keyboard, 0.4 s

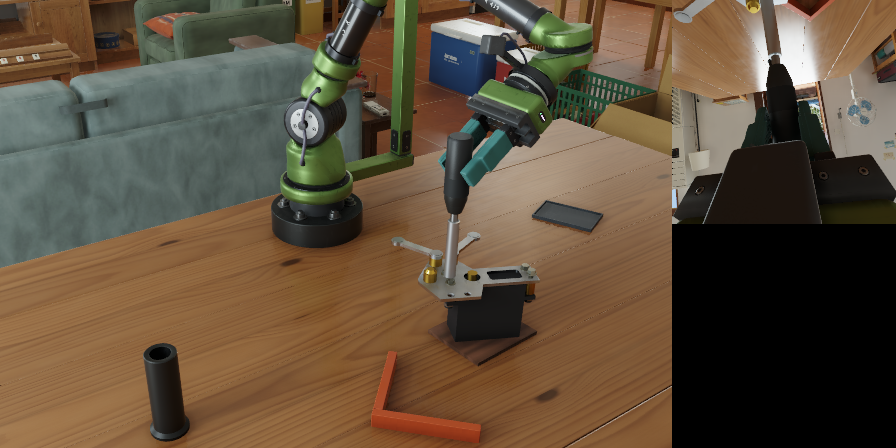R 160 376 887, -66 61 -43, 55 0 -84, 33. Camera 647, 0 46 89, 100 0 0

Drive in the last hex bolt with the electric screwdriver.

> d2 r8 x10
